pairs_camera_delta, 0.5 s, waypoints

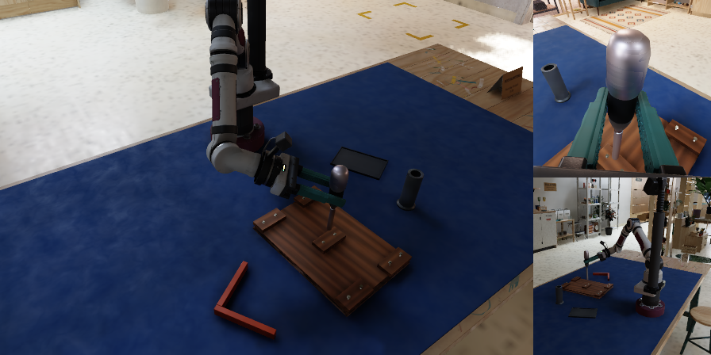R 147 33 810, 94 32 15, -15 75 -65, 29. Camera 741, 1 -76 -65

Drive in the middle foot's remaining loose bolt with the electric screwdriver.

position x=-6 y=-2 z=+13 rotation rx=-8.4 ry=-1.0 rz=+0.7 grip=-29
